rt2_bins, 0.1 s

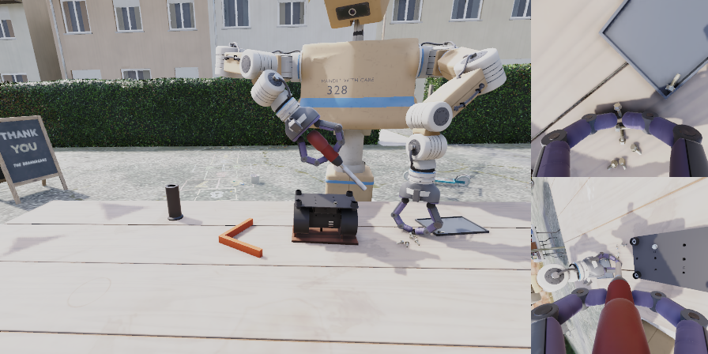R 472 -64 211, -3 70 -71, -7 -72 -70, 23, tips 0 -20 130, 0 19 130. L 434 154 1, 0 0 -100, 43 90 0, 5, tips 0 11 129, 0 -10 130. Base. Camera 1184 -59 366, -93 -24 -28, -24 97 -2

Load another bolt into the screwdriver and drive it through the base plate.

0 128 128 128 128 128 128 239 128 128 128 128 128 128 128 128 129 128 128 128 240 128 128 128 128 128 128 128 128 128
